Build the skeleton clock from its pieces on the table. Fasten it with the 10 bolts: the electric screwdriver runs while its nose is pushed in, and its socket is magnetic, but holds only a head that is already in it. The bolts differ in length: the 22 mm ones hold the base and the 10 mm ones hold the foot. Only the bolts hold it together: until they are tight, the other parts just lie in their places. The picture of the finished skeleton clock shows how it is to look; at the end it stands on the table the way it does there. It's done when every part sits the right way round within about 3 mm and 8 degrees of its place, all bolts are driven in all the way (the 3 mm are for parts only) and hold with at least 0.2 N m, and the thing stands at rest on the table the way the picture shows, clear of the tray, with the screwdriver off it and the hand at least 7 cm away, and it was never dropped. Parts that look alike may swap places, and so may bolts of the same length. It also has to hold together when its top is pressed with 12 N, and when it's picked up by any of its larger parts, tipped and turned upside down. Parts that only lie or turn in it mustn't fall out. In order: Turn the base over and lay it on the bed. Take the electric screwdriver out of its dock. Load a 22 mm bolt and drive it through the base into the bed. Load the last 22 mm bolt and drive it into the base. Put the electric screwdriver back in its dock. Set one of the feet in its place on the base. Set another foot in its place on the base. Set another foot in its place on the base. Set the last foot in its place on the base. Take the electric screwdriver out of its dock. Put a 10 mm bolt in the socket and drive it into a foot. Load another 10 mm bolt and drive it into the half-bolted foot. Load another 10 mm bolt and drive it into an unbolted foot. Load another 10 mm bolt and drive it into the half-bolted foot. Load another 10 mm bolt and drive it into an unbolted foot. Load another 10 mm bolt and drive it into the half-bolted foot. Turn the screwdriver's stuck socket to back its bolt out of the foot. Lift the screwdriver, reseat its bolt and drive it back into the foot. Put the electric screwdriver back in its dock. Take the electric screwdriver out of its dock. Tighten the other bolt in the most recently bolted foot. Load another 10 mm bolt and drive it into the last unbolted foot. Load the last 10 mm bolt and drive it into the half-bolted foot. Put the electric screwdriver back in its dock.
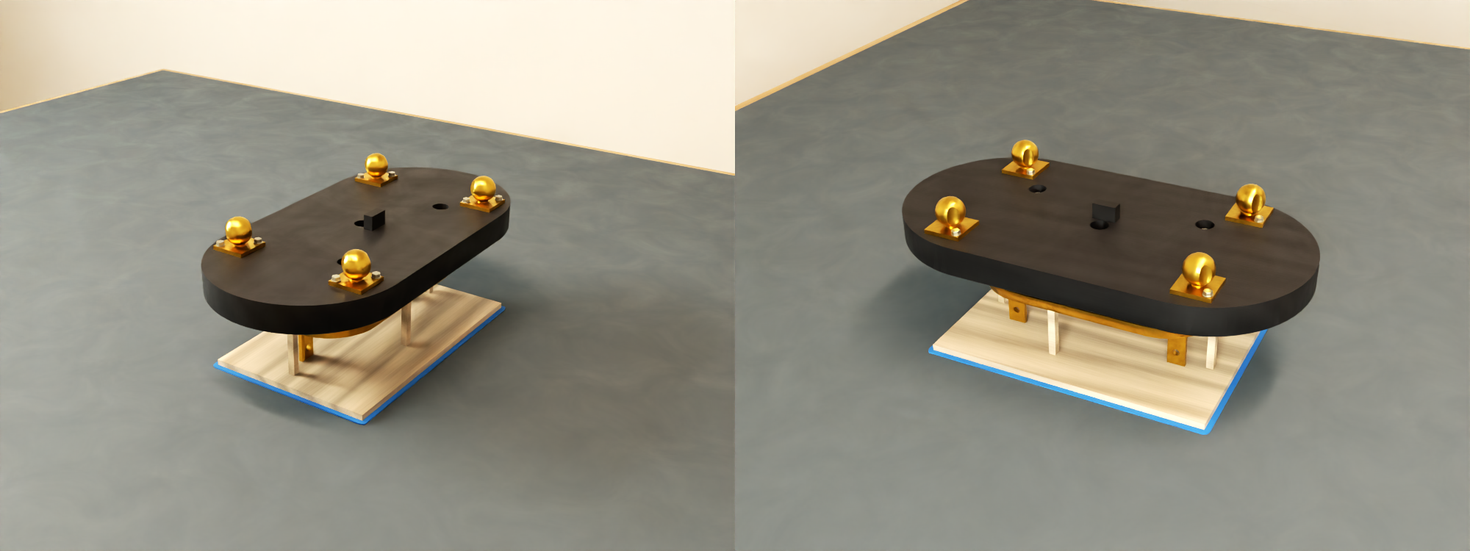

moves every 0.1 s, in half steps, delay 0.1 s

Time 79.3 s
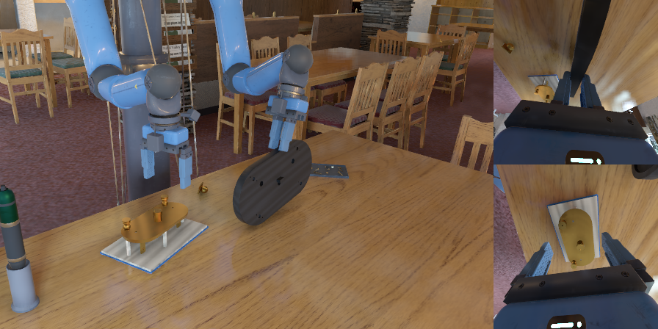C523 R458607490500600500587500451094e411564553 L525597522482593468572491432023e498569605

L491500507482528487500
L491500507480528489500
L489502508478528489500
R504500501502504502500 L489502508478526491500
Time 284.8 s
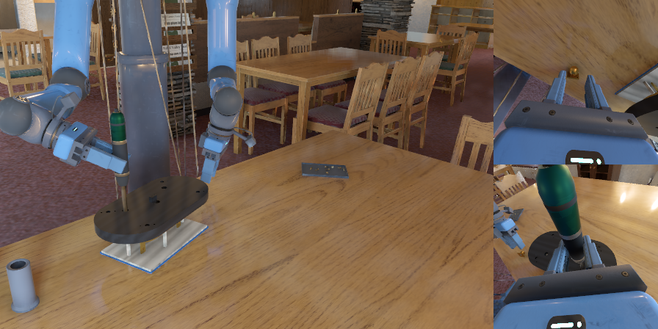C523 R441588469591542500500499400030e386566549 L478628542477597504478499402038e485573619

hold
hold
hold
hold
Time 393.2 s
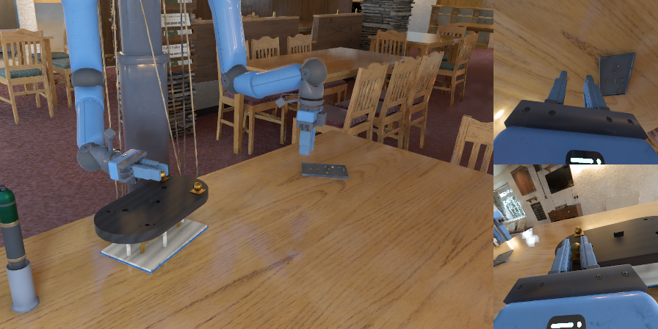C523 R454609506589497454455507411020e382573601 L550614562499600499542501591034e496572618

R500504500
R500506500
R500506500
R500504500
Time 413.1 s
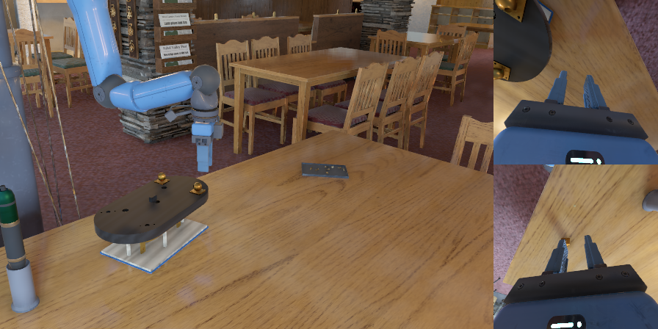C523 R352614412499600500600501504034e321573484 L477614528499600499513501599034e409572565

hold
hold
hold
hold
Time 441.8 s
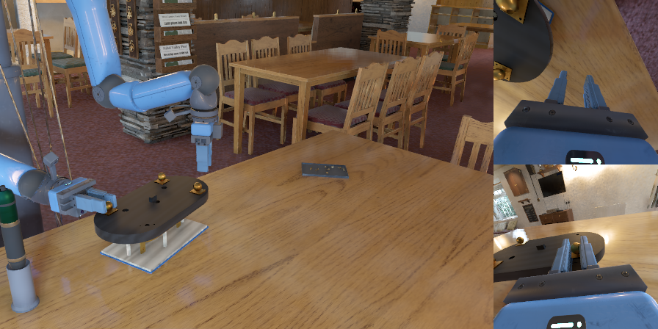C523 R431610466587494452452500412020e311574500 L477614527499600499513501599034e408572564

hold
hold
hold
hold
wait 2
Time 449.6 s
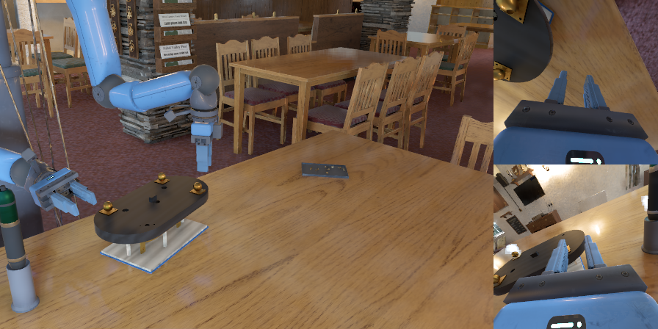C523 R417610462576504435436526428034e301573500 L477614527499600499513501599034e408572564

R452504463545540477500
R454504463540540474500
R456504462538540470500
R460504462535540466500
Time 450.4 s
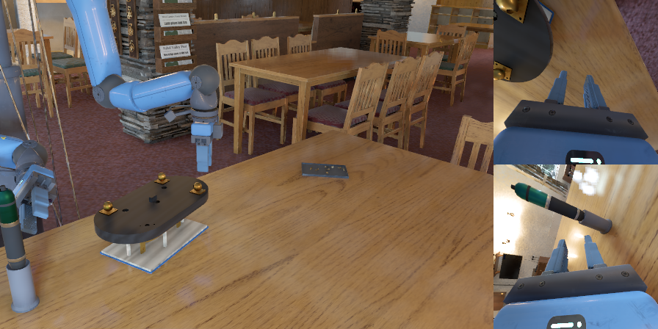C523 R399612446536525410442582500036e301573500 L477614527499600499513501599034e408572564

R468506464526540458497
R472506466524540456500
R472506466521538454500
R472508464519538455500
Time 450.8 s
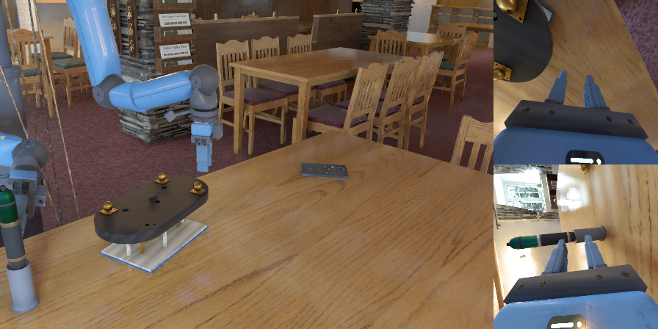C523 R392613438518534408477593529035e304574501 L477614527499600499513501599034e408572564

R474508463519540455500
R474508463517540455500
R476508463517538453500
R478508461515538453500
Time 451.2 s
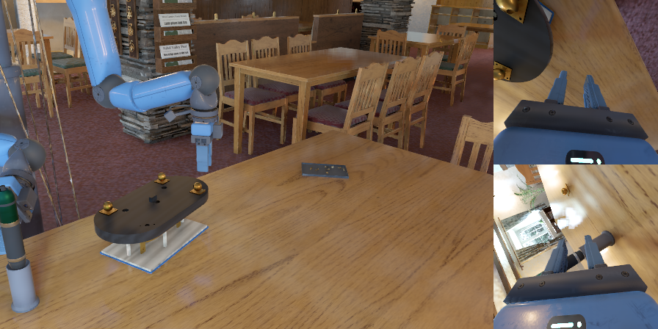C523 R386615430504543410521588543035e307574501 L477614527499600499513501599034e408572564

R480508461515540453504
R478510463515540453500
R480510463515540453500
R482510462515540453500
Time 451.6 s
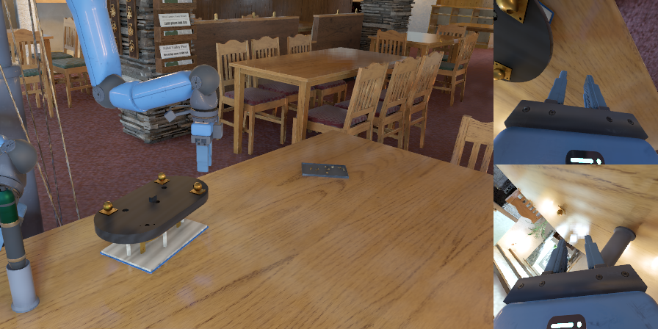C523 R382617421495554416563567539035e311574501 L477614527499600499513501599034e408572564

R482508462515540455500
R484506462515540455497
R486506460516542457500
R486508460518544459500
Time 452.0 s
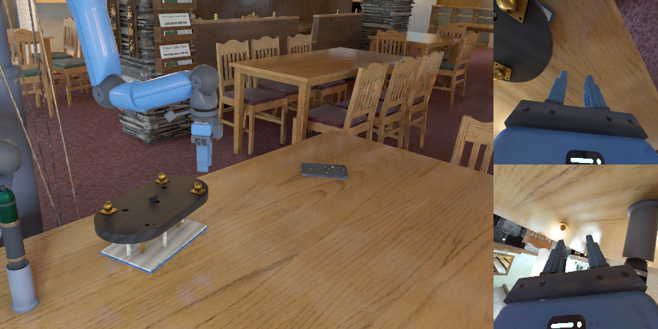C523 R378619412492566425591536521039e315574499 L477614527499600499513501599034e408572564

R486508460518544459500
R484508460520544458500
R484508462520544460500
R486506460523546464500
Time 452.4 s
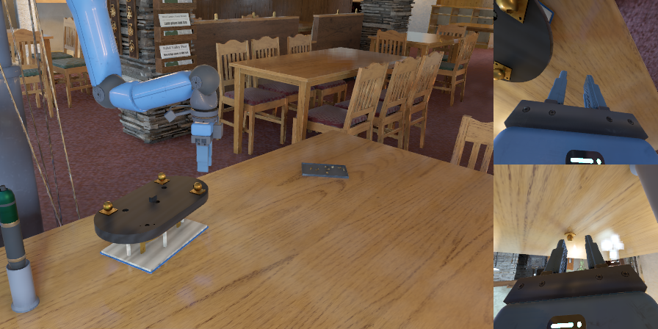C523 R375621403491579439600504491036e320574494 L477614527499600499513501599034e408572564

R485506458525546466500
R485506458525546468504
R486506460528548471500
R485504458531548475500
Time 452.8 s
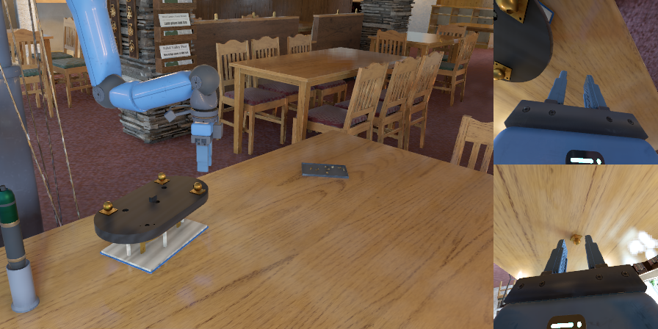C523 R371623394494591458588485455036e326572484 L477614527499600499513501599034e408572564

R483502458533548479500
R483500458536548482504
R484498460536544486500
R484498462531538491497
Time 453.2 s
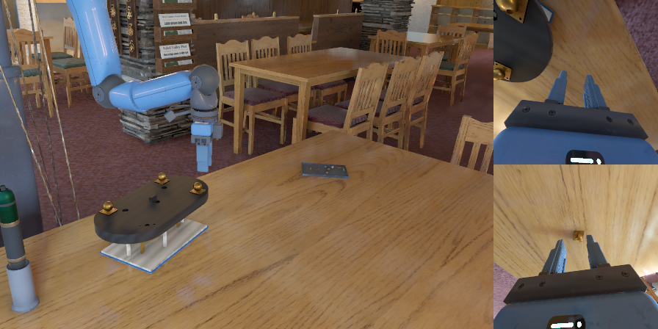C523 R368624384498599484563489423041e331566467 L477614527499600499513501599034e408572564

R488504472523528494500
R493514483516518496500
R497518490508510497500
R499508496502504500500
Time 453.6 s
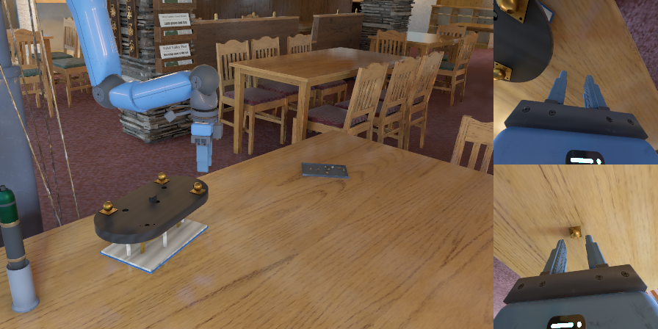C523 R365626379501600501547500412038e334558452 L477614527499600499513501599034e408572564

R500500500
hold
hold
hold
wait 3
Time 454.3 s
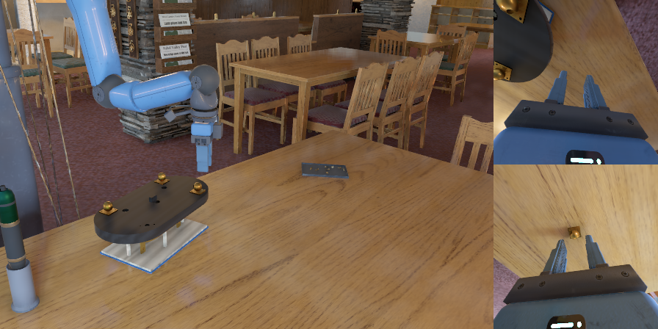C523 R365627378501600501546500411038e334557451 L477614527499600499513501599034e408572564

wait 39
R500514502
R503532504500502500500
R503540506
R501540504500502498494
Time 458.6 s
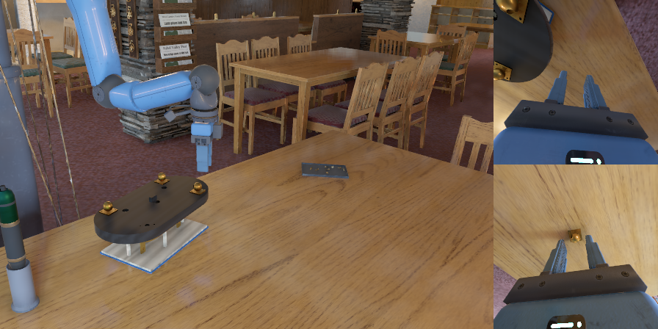C523 R366631379501600501546501411038e335557451 L477614527499600499513501599034e408572564

R500532502
R498522500
R500512500
hold
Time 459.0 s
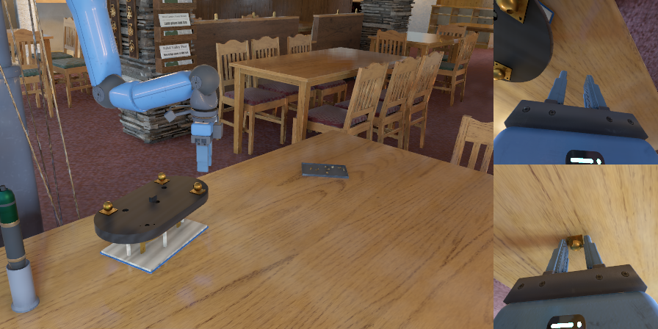C523 R366638379502600501545500411032e335556449 L477614527499600499513501599034e408572564

hold
R500498500500500500468
hold
hold
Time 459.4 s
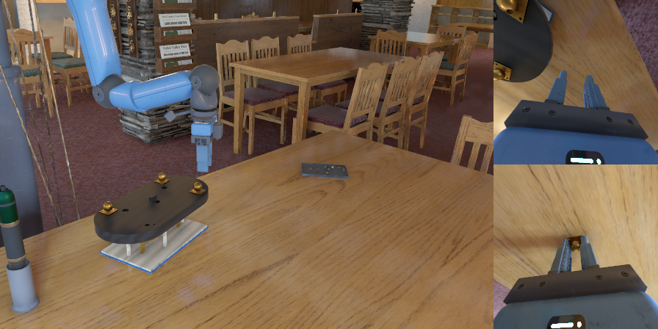C523 R366638379502600501545500411020e335556449 L477614527499600499513501599034e408572564

hold
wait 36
R502484502
R509466503500496500500
R526462508500486500500
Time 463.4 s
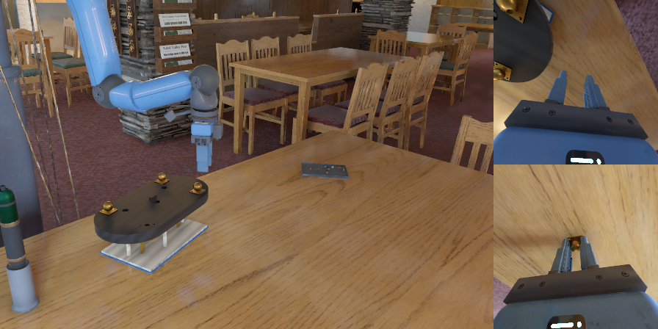C523 R366635379502600501545500411020e335556450 L477614527499600499513501599034e408572564

R545468517502474500500
R567470526502464500500
R583468530502458500500
R588470533504454499500
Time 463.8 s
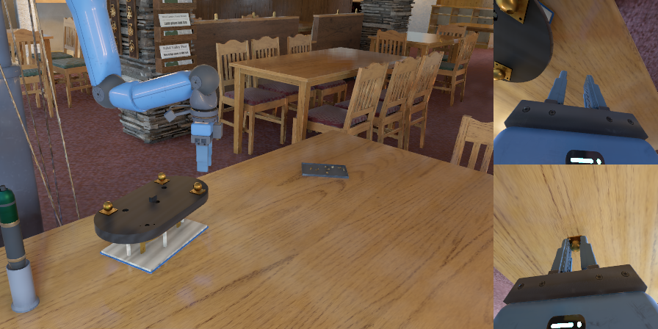C523 R378628384501600502564501423020e339556452 L477614527499600499513501599034e408572564

R588472533504452499500
R585474540502452498500
R584474544502450498500
R581474550502450498500
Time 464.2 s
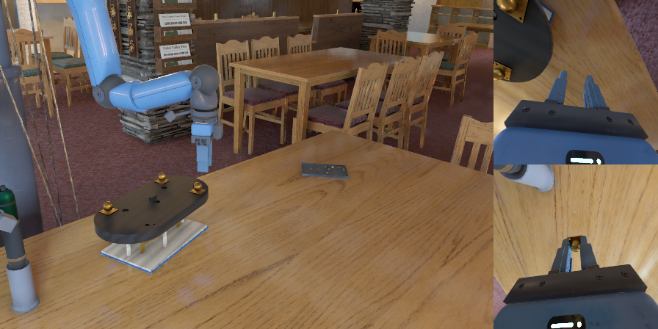C523 R397622392501600504587502451020e348553452 L477614527499600499513501599034e409572564

R583472552501450496500
R579474553499450496500
R575476551500450498500
R571478556500450498500
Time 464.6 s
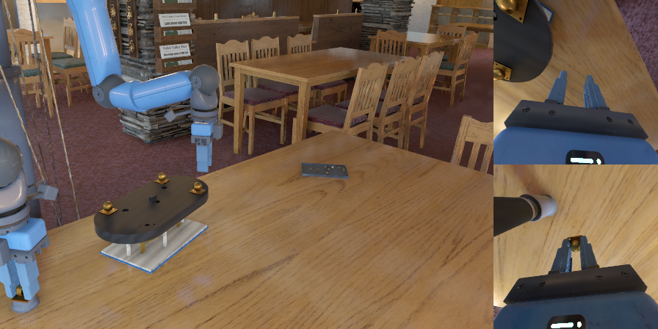C523 R415617403501600505599500488020e357550456 L477614527499600499513501599034e408572564

R569480564500450498500
R563480569500450498500
R559478570498450498500
R556480572497450496500
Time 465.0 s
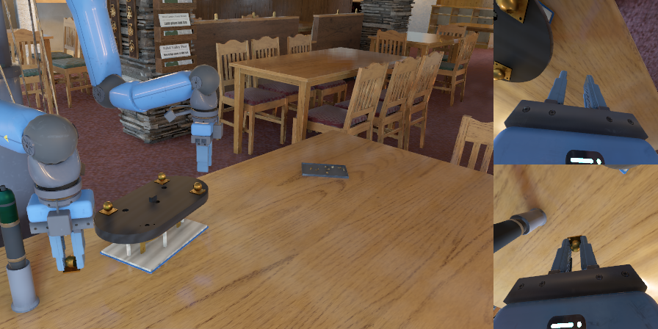C523 R430612417500600505597499526020e365548461 L477614527499600499513501599034e409572564

R556482574498450498500
R556484574498450498500
R556486574498448498500
R554490577498450500500
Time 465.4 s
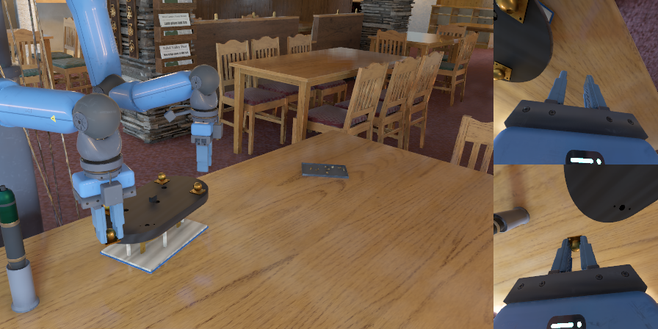C523 R442609434500600502579499561020e371547469 L477614527499600499513501599034e408572564

R550490577498454500500
R539492567498460498500
R527498555498470498500
R515510534500480500500
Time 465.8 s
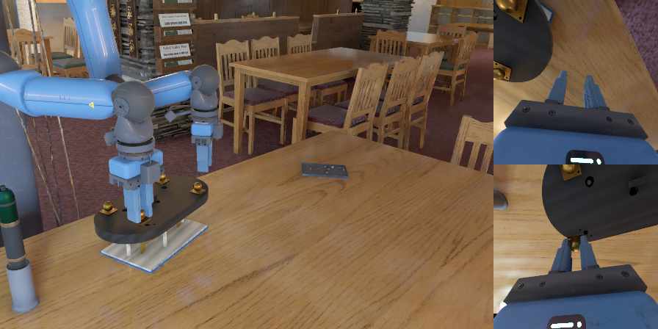C523 R452607449500600500555500583020e377544476 L477614527499600499513501599034e409572564

R507518517500490500500
R503514506
R500506502
hold
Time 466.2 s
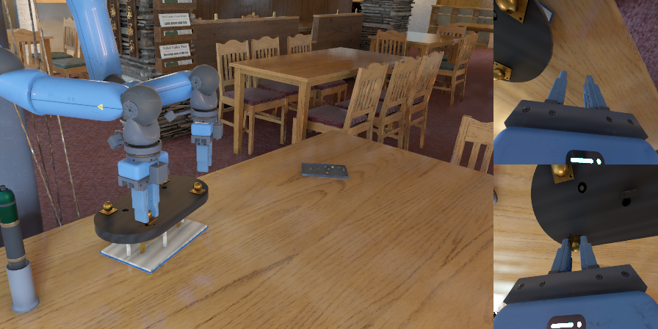C523 R454610453499600500549500587020e378543478 L477614527499600499513501599034e408572564

hold
hold
R500498500500498500500
hold
hold
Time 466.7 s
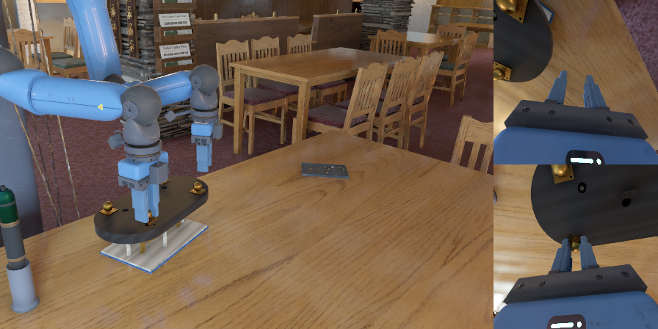C523 R454610453500600500549500587020e378543478 L477614527499600499513501599034e408572564

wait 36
R498504502
R496508503500498502500
R494508503499498504500
R498504500
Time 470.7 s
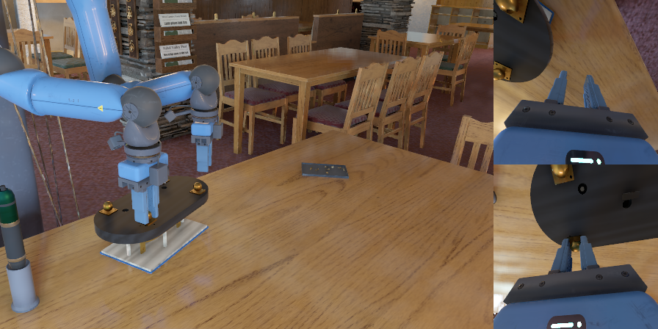C523 R453611453499600500548501588020e378543478 L477614527499600499513501599034e408572564

R500504500
R500504500
hold
R498502500
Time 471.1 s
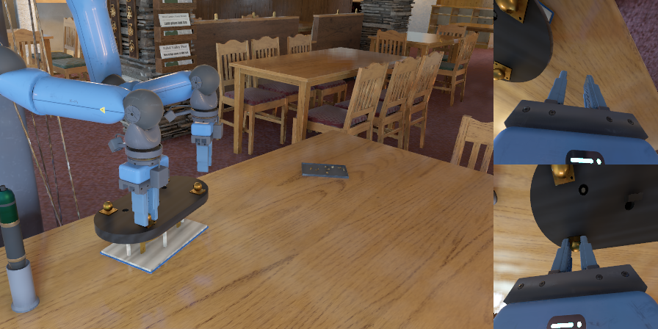C523 R453612453498600499548502588020e379543478 L477614527499600499513501599034e408572564

R498504500
R500504500
R500504500
hold
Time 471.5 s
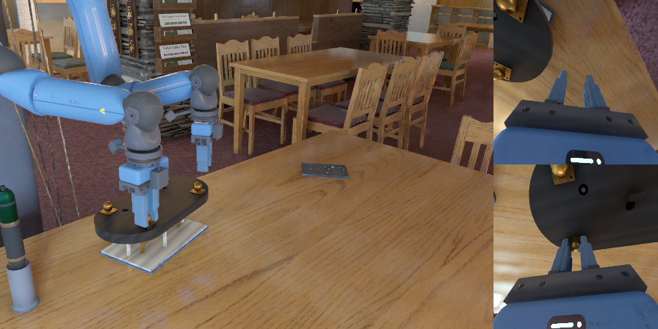C523 R453613453498600499548502588020e379543478 L477614527499600499513501599034e408572564

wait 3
R500502500500500500515
R500502500500500500514
hold
hold
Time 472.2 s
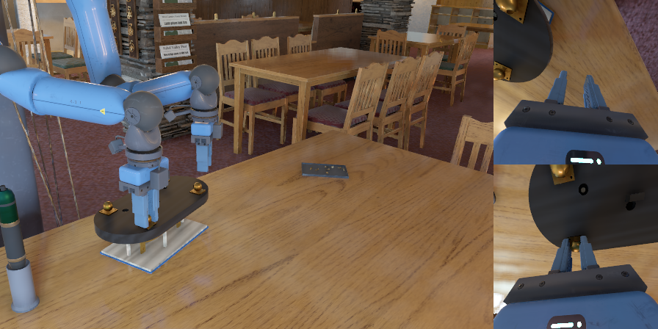C523 R453613453498600499548502588022e379542478 L477614527499600499513501599034e408572564

R500500500
hold
hold
hold
hold
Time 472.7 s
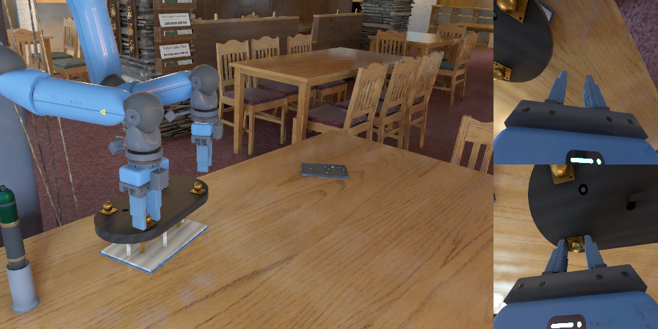C523 R453614453498600499548502588034e379542478 L477614527499600499513501599034e409572564

hold
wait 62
R498488500
R498466500
R492460499504508497504
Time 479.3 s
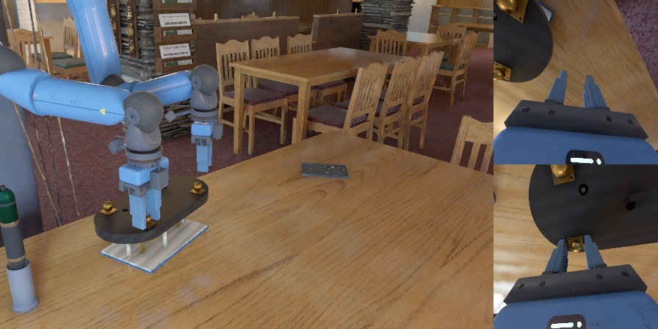C523 R453613453498600499548502588034e379543478 L477614527499600499513501599034e408572564

R480468499507520493500
R467478499510532488503
R457488496514540486500
R449494496516546483500
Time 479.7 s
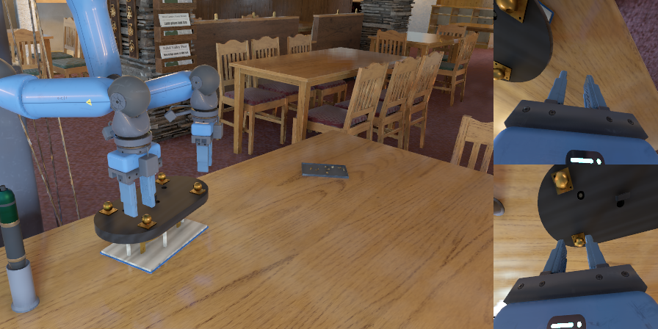C523 R449605453503600504560495580038e372550478 L477614527499600499513501599034e409572564

R443496499518548483500
R438496501520548485503
R434500502520548487500
R429504501521548489506
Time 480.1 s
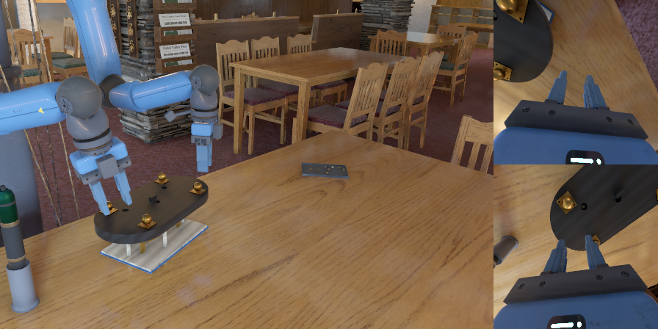C523 R437604452519597513582477553037e355562480 L477614527499600499513501599034e409572564

R427506499523548488500
R427506497524548488507
R426502495524546488500
R428502493524546488500
